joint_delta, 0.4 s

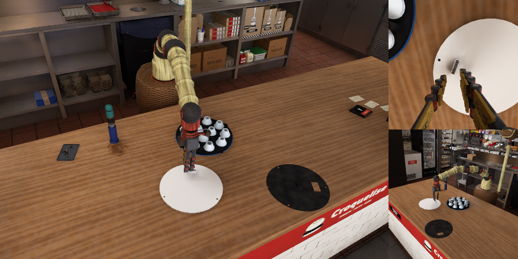R joints 15 57 13 37 -2 72 82, 830 -220 57, 0 -4 -100, 99 -11 0, 30. Torso joints 94. Base. Camera 1680 -651 988, -70 38 -61, 45 89 3

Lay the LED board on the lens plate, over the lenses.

R505496502504520500592500
